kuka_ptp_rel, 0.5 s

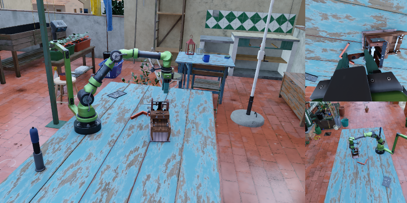R joints 7 35 -23 63 -20 103 -34, 469 -178 237, -1 -1 -100, -43 -90 1, 45. Camera -461 -1364 811, 53 75 -40, 83 -56 4

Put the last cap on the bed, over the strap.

PTP_REL {A1 7.52, A2 2.09, A3 -1.64, A4 -0.08, A5 2.25, A6 -2.18, A7 -1.71}
GRIP(35.4)
